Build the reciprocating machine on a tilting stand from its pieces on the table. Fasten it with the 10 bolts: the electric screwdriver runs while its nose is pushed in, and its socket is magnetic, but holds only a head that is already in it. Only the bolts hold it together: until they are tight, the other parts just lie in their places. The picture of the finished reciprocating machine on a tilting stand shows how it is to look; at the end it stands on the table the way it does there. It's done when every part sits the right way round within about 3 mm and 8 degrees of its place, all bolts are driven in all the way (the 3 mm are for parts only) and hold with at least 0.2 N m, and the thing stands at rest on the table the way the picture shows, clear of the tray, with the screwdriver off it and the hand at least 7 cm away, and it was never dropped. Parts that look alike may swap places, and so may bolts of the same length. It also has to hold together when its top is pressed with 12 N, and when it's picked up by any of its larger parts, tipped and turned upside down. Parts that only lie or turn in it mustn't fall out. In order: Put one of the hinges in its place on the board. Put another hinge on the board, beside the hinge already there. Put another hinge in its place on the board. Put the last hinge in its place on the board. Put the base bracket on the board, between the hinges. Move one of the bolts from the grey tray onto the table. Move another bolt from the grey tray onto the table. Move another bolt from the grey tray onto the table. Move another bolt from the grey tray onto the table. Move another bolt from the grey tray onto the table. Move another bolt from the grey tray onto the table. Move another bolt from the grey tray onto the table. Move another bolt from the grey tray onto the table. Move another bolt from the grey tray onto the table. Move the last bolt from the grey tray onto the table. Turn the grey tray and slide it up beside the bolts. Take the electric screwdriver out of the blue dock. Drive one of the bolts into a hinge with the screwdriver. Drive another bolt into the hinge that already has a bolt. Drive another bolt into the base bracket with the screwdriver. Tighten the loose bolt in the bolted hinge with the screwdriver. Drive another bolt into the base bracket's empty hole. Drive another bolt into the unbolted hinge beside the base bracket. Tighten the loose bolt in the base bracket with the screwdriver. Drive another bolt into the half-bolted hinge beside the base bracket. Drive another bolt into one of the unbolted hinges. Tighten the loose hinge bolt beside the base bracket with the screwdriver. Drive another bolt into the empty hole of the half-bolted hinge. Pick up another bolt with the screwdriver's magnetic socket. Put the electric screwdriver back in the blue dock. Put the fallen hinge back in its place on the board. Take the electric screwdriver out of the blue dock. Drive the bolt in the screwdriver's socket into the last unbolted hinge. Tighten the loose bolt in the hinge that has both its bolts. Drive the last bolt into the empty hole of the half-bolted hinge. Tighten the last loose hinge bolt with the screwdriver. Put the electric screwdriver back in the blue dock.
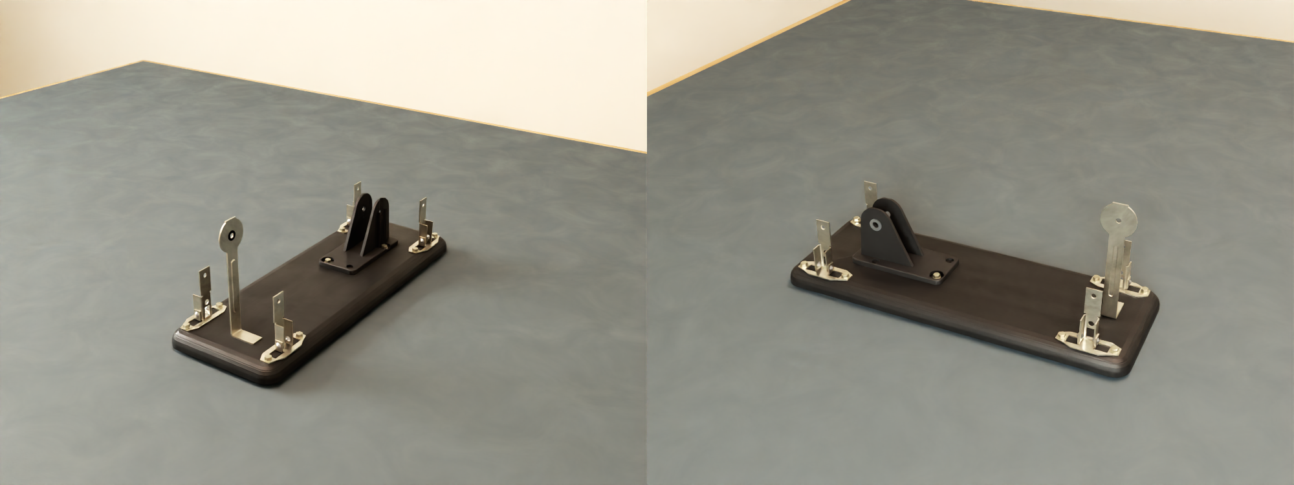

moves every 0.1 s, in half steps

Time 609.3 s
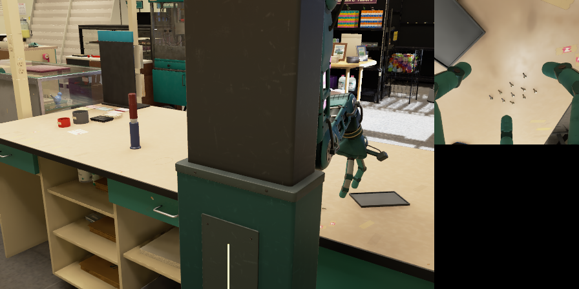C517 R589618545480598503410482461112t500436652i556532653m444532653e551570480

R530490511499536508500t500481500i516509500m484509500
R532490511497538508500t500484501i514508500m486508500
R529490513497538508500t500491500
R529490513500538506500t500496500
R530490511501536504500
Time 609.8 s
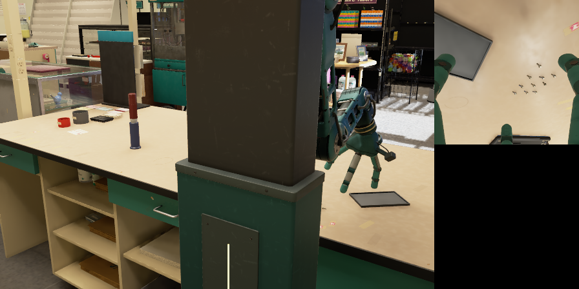C517 R596615548475596510403476492148t500417653i572541652m428541653e557567487

R530490511499536504500
R530490511497538503500
R528492510497538501500
R528492510499538502500
R528490512499538502500
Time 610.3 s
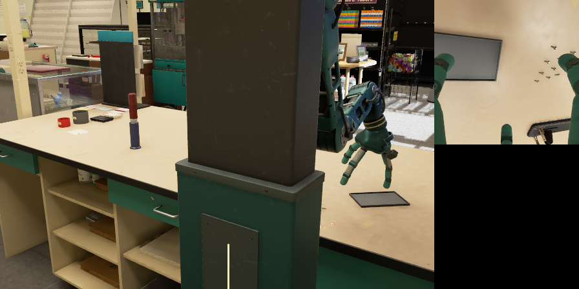C517 R604613551477596518408473529148t500416653i572542653m428542653e563564493

R528490512498538499500
R528490510498538499500
R528490510499538497500
R528490512499536496500
R526490511498536495500
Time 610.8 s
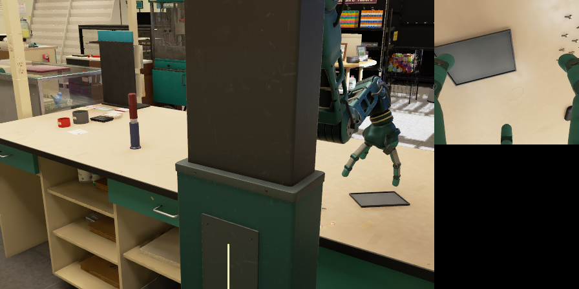C517 R612610555487596523423475559148t500416653i572542653m428542653e567561499

R526492509497538497500
R528492512498538495500
R528490512498536495500
R526490511496536492500
R526490511497538490500
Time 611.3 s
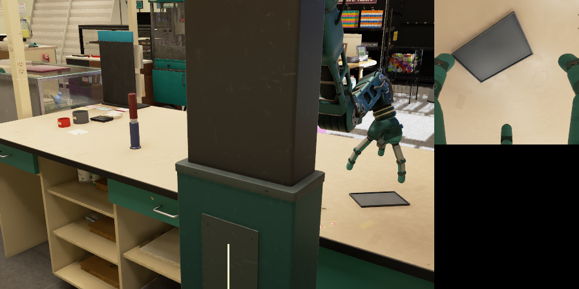C517 R620608558500597523447480583148t500416653i572542653m428542653e572556505

R526490511497536490500
R526490511497536490500
R526490511497536490500
R526492511497534490500
R522494510496528492500
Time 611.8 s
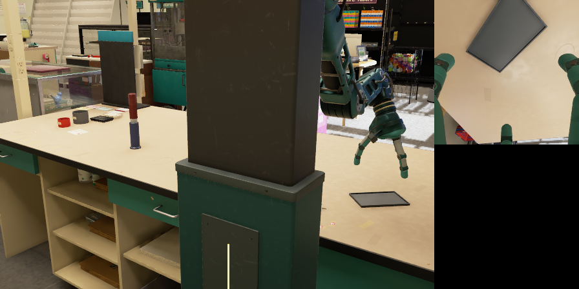C517 R627605560516597518476486596148t500416653i572542653m428542653e575549512

R514494507498520495500
R507496505499512497500
hold
hold
hold
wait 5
